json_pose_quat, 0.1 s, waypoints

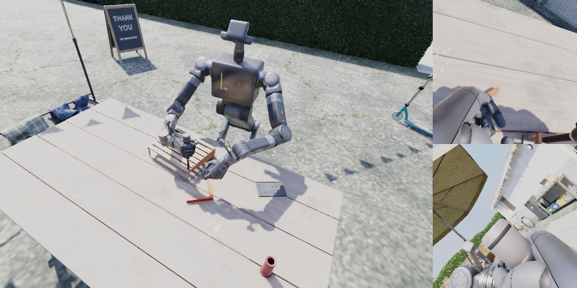R 572 46 243, -38 92 9, 91 36 20, 0, tips 36 62 104, 20 35 73, 5 35 74, -9 29 69, -20 28 68. L 607 90 127, -17 -78 -60, -92 -9 38, 5, tips 18 -32 107, 18 -61 108, 6 -43 74, -10 -40 66, -22 -39 60. Base. Camera 1292 431 948, -70 -29 -65, -42 90 5
{"right": {"position": [0.572, 0.046, 0.243], "rotation": [0.571, -0.317, -0.596, -0.468], "gripper": 0.000, "thumb": [0.036, 0.062, 0.104], "index": [0.020, 0.035, 0.073], "middle": [0.005, 0.035, 0.074], "ring": [-0.009, 0.029, 0.069], "little": [-0.020, 0.028, 0.068]}, "left": {"position": [0.607, 0.090, 0.127], "rotation": [0.407, 0.714, -0.537, 0.189], "gripper": 0.005, "thumb": [0.018, -0.032, 0.107], "index": [0.018, -0.061, 0.108], "middle": [0.006, -0.043, 0.074], "ring": [-0.010, -0.040, 0.066], "little": [-0.022, -0.039, 0.060]}, "base": [0.000, 0.000, 0.000]}

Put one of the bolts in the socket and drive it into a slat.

{"right": {"position": [0.572, 0.046, 0.237], "rotation": [0.576, -0.314, -0.589, -0.471], "thumb": [0.034, 0.074, 0.097], "index": [0.021, 0.046, 0.056], "middle": [0.005, 0.040, 0.051], "ring": [-0.010, 0.042, 0.048], "little": [-0.022, 0.038, 0.045]}, "left": {"position": [0.608, 0.091, 0.126], "gripper": 0.004, "thumb": [0.018, -0.034, 0.106], "index": [0.018, -0.062, 0.108], "middle": [0.007, -0.044, 0.074], "ring": [-0.010, -0.040, 0.065], "little": [-0.021, -0.039, 0.060]}, "base": [0.000, -0.001, -0.001]}
